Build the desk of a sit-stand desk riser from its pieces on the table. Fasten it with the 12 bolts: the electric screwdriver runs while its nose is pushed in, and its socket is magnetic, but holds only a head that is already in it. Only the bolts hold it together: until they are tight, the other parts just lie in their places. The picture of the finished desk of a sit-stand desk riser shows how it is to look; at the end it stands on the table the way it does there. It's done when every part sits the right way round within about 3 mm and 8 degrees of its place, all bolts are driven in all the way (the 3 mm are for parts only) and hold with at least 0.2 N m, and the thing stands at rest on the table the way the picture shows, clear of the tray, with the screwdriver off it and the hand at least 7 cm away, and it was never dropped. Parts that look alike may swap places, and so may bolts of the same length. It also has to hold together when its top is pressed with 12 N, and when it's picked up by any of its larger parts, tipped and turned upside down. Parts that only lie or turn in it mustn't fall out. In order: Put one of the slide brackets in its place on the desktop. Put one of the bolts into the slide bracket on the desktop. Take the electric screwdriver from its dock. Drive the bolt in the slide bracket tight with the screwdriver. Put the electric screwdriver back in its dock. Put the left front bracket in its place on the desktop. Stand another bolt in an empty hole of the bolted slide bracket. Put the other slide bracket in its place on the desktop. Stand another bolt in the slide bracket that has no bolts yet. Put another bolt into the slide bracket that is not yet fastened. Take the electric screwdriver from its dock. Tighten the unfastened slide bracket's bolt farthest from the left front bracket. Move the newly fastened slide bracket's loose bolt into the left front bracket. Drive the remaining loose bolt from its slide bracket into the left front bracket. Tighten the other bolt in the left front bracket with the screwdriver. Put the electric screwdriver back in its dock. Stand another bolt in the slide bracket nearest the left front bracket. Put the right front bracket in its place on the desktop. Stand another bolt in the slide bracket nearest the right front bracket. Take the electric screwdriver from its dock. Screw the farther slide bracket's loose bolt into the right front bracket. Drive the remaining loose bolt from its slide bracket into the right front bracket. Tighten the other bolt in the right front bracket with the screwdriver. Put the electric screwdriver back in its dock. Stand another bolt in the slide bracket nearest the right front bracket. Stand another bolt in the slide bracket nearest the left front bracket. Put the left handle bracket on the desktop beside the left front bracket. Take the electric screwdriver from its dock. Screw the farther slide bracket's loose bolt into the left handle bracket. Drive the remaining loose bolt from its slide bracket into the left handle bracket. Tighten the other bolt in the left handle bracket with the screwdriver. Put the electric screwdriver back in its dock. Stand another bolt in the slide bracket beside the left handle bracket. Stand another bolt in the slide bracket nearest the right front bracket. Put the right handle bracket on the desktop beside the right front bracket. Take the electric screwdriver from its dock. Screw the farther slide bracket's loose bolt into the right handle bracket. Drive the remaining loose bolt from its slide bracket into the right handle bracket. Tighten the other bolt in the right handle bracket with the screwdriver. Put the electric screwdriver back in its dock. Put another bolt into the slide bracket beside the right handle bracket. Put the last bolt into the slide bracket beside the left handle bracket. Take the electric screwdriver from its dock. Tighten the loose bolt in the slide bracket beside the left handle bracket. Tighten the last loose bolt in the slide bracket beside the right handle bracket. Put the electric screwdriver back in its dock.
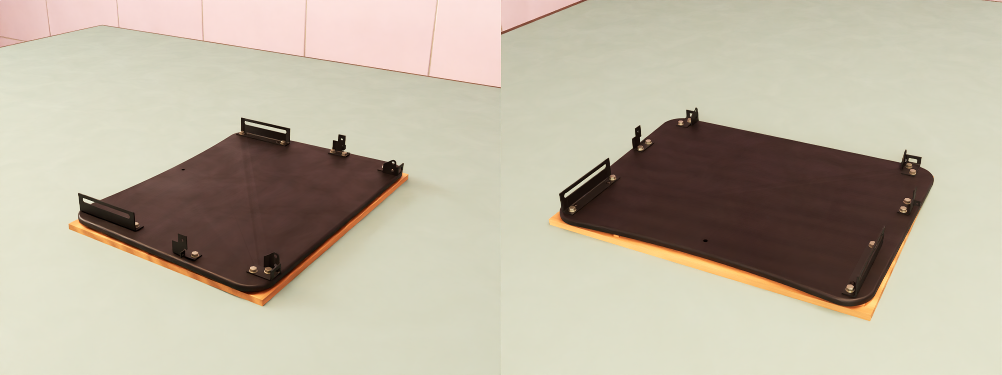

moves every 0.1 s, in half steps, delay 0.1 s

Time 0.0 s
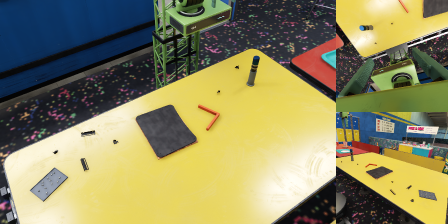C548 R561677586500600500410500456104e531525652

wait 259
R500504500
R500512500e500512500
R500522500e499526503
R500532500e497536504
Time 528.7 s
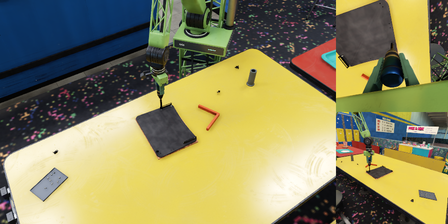C548 R481769527500600500454500589036e501605579

R499500498
hold
hold
hold
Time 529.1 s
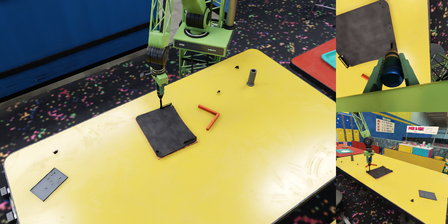C548 R481770527500600500454500589036e501605579

hold
R502500499
hold
R500500500
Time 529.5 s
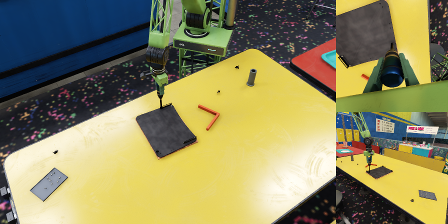C548 R481770527500600500454500589036e501605579

hold
hold
hold
hold
R500502500
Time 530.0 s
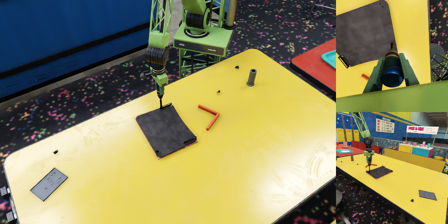C548 R481770527500600500454500589036e501605579

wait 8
R500500500
R500496500
R500496500500514500500
R499498498500528500500
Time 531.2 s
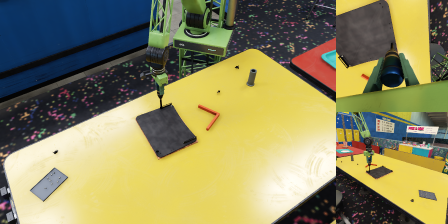C548 R481770527500600500454500589036e501605579

R499500498500536500500
R501498497500538500500
R502498499498538501500
R501498502500538500500
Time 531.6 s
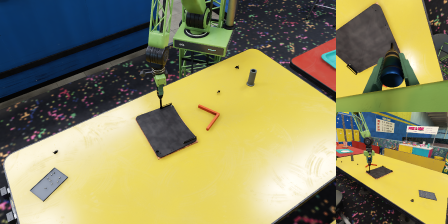C548 R481769526500600500477500597036e501606579

R501500502500538500500
R498500501500538500500
R498498501500538500500
R497498499500538500500
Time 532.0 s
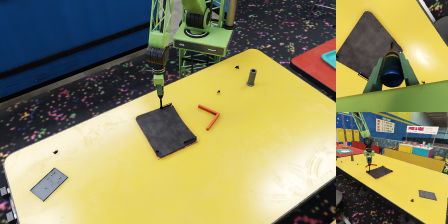C548 R481770526500600500506500600036e501605579

R499500498501538502500
R501500497501536502500
R502500499500536500500
R500500500500538500500
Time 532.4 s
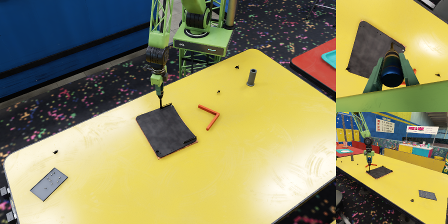C548 R481769526500600500533500594036e501606578

R501500502500538500500
R501500502500536500500
R499500503500512500500
R498500501500482500500
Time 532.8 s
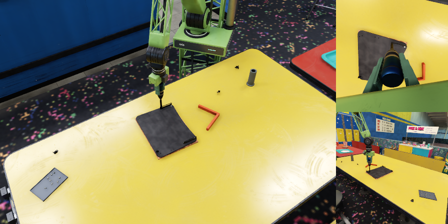C548 R481769526500600500558500581036e501605578

R498500501500466500500
R499500498500462500500
R499500498501460502500
R502500499501462502500
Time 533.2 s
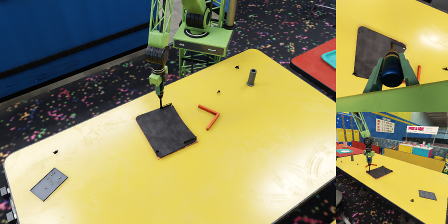C548 R481769526500600500541500591036e501606579

R503500501500462500500
R501500502500462500500
R501500502500462500500
R499500503500462500500
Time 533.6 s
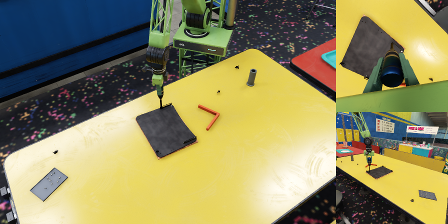C548 R481770526500600500513500599036e501605579

R498500501500462500500
R498500501500462500500
R500498500500462500500
R500498500500462500500
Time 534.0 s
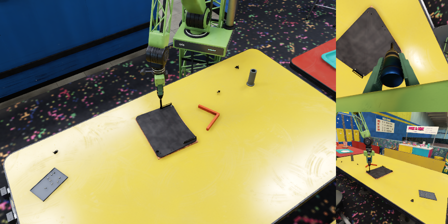C548 R481770527500600500484500599036e501605579

R499498498500464500500
R502498499500464500500
R502498499500476500500
R500500500
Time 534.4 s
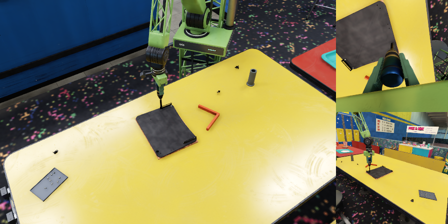C548 R481770527500600500458500591036e501605579

R498500501500498500500
hold
R501500502
hold
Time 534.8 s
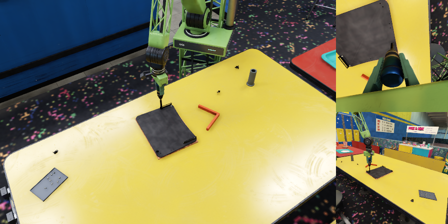C548 R481770527500600500454501589036e501606578

R500498500
hold
hold
hold
